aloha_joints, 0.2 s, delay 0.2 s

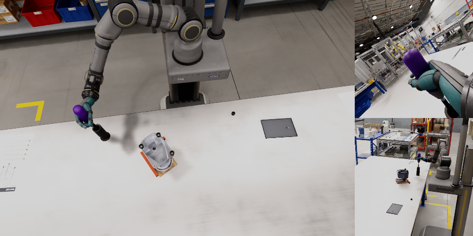R joints 77 56 5 90 104 71 -63, 405 -409 216, 85 52 -11, 53 -85 2, 0, tips 15 43 102, 18 62 105, 4 42 103. Torso joints 578. Base. Camera 757 -80 870, -46 0 -89, 9 100 -4
[1.343, 0.971, 0.095, 1.575, 1.812, 1.241, -1.101, 0.00, 0.015, 0.043, 0.102, 0.018, 0.062, 0.105, 0.004, 0.042, 0.103, 0.578, 0.000, 0.000, 0.000]

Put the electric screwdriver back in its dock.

[1.340, 1.100, 0.093, 1.510, 1.823, 1.250, -1.170, 0.00, 0.015, 0.051, 0.099, 0.018, 0.059, 0.105, 0.004, 0.040, 0.103, 0.578, 0.000, 0.000, 0.000]
